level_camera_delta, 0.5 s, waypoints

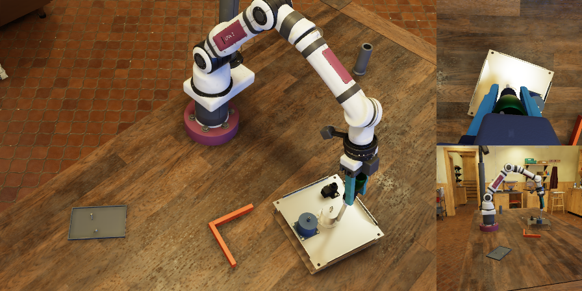R 336 923 567, 15 97 -19, -76 -1 -65, 34. Camera 1880, 1 79 61, 100 -2 0

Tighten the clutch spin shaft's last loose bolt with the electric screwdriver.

R500504502501500500490
